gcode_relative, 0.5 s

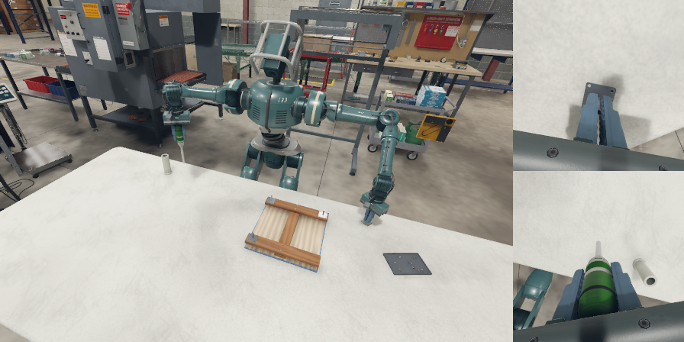R 400 -340 1058, 0 0 -100, 50 -87 0, 31. L 299 561 783, 0 -1 -100, -67 -74 0, 5. Base. Camera 1262 330 1595, -78 -26 -56, -34 94 4

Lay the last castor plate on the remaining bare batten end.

T1 G91 G1 X0.0 Y0.0 Z0.0 A0.0 B0.0 C0.0 S0.0
T2 G91 G1 X6.0 Y-3.9 Z25.6 A0.1 B0.1 C2.0 S0.5
